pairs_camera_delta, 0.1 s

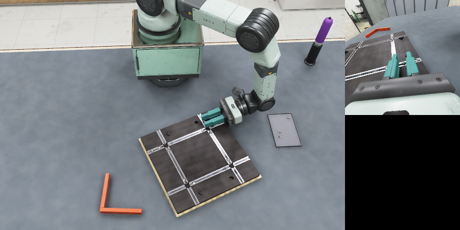R 124 20 1257, -93 36 0, -30 -78 55, 22. Camera 1071, 0 -58 -81

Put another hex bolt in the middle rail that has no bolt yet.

position x=+5 y=-5 z=-10 rotation rx=+0.7 ry=+2.2 rz=-1.3 grip=+1
